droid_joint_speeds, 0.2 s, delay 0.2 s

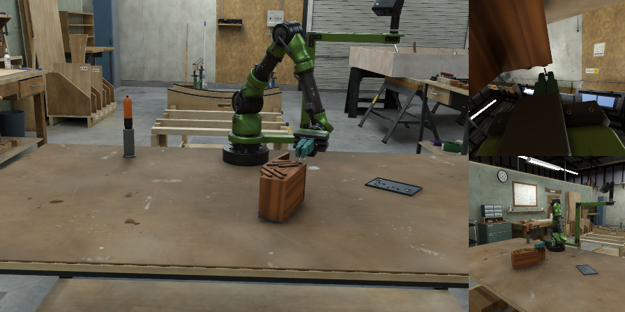R joints -34 34 13 127 -141 99 -51, 424 145 147, 91 -40 -13, 40 92 0, 6. Camera 1688 -30 473, -97 -1 -26, -1 100 3

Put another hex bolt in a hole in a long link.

[0.00, 0.01, 0.00, 0.00, -0.01, 0.00, 0.01, 1.00]
